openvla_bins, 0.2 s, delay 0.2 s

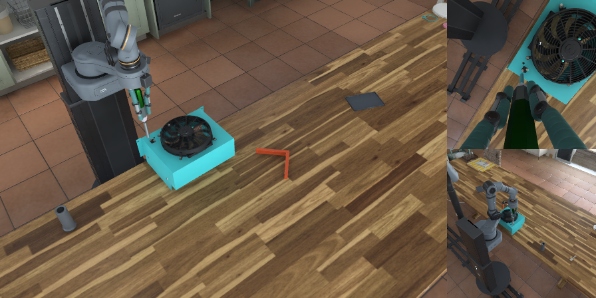R -282 -127 1409, 4 69 73, 92 -30 24, 28. Base. Camera 1205, -4 -69 -72

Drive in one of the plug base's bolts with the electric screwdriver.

129 128 129 128 133 133 3 128 128 128
